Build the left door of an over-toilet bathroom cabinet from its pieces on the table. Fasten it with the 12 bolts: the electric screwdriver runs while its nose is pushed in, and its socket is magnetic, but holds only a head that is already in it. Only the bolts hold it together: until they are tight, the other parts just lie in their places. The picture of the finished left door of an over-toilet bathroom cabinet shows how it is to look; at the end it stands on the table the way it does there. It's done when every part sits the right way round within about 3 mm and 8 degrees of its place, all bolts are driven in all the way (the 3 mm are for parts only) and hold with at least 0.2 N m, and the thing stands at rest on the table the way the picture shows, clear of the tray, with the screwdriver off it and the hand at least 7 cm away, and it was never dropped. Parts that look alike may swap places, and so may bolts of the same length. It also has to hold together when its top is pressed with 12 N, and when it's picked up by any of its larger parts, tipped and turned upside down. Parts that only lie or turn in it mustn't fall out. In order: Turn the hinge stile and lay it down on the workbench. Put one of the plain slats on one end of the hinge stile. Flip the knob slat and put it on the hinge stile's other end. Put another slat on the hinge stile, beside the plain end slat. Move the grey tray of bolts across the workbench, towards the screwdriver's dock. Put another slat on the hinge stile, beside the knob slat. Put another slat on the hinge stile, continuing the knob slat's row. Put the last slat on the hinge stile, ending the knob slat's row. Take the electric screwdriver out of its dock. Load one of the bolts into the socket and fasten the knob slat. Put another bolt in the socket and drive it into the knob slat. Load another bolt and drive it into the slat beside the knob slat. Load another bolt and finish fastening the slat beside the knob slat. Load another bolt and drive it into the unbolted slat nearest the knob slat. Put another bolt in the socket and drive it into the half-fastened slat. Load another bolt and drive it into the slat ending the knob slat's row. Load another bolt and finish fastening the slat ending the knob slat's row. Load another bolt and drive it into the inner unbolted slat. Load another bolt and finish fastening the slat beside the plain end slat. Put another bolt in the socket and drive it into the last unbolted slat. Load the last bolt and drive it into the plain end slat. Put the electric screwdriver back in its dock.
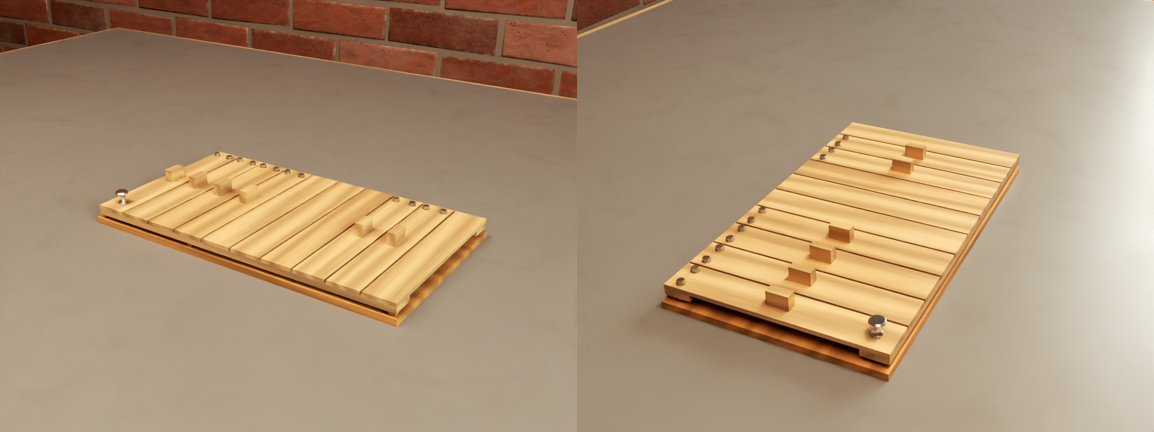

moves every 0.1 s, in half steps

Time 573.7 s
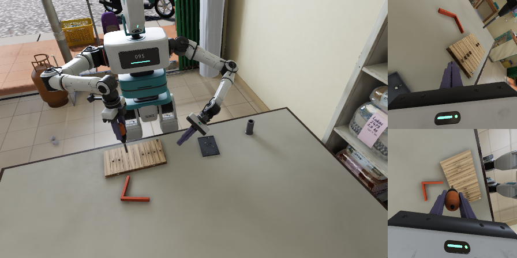C542 R413692456499600500513500599037e344635484 L472734484428556459431437536002e547675579

R544502524500408500500e533496494 L452500485423542493500
R544502524500408500500 L452500485423538493500
R542500523500408500500 L450500484425532494500
R541502521500408500500 L449500482430524492500
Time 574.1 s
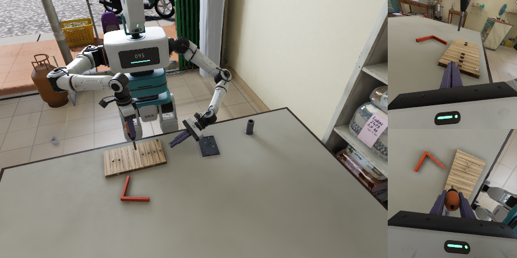C542 R423693461499600499445500583037e351635483 L461735481418535454444474579002e538690581

R541500521501408498500 L449500477443518492500
R542498523500408500500 L449502477459512494500
R544498524500408500500 L453502477475506497500
R544500524500406500500 L462502481490502498500
